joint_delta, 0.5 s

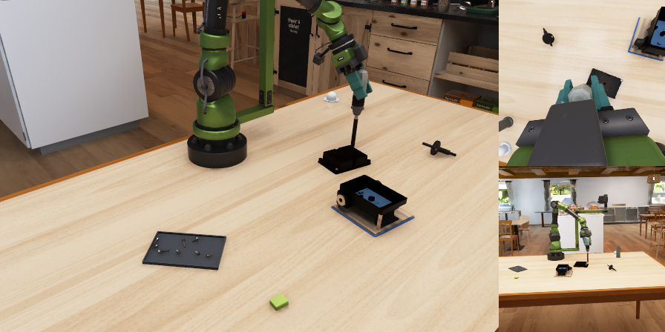R joints -19 1 41 124 -48 43 57, 262 298 189, 50 16 -85, 31 -95 0, 35. Camera 875 -647 553, -66 58 -48, 66 75 0

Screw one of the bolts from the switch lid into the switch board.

R536430426463660529255465
